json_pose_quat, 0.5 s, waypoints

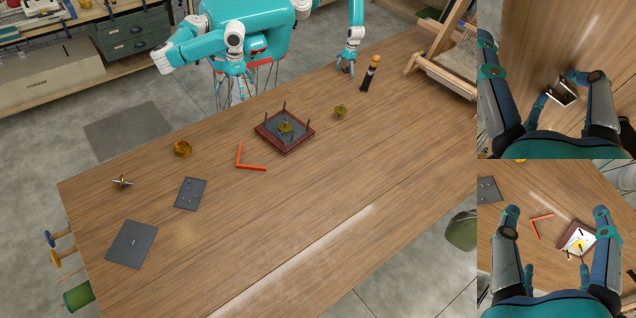R 451 -248 1082, 0 0 -100, 0 100 0, 126, tips 0 -73 123, 72 0 123, 0 72 123, -72 0 123. L 196 543 775, 0 0 -100, 15 99 0, 45, tips 0 29 123, 96 0 108, 0 -29 123, -93 0 111. Base. Camera 1327 -617 1845, -56 25 -79, 40 92 0
{"right": {"position": [0.451, -0.248, 1.082], "rotation": [0.001, 0.001, 1.000, 0.000], "gripper": 0.126, "thumb": [0.000, -0.073, 0.123], "index": [0.072, 0.000, 0.123], "middle": [0.000, 0.072, 0.123], "ring": [-0.072, 0.000, 0.123]}, "left": {"position": [0.196, 0.543, 0.775], "rotation": [0.002, -0.076, -0.997, 0.001], "gripper": 0.045, "thumb": [0.000, 0.029, 0.123], "index": [0.096, 0.000, 0.108], "middle": [0.000, -0.029, 0.123], "ring": [-0.093, 0.000, 0.111]}, "base": [0.000, 0.000, 0.000]}

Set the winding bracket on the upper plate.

{"left": {"gripper": 0.026, "thumb": [0.000, 0.019, 0.123], "middle": [0.000, -0.020, 0.123], "ring": [-0.096, 0.000, 0.108]}}
